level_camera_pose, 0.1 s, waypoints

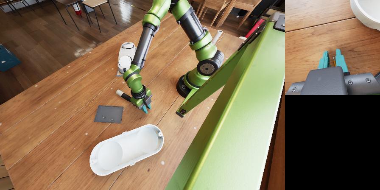R 23 493 179, 28 93 -23, -65 0 -76, 20. Camera 527, 0 88 47, 100 0 0
R506623295528593477435500424020

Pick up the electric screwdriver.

R503617297
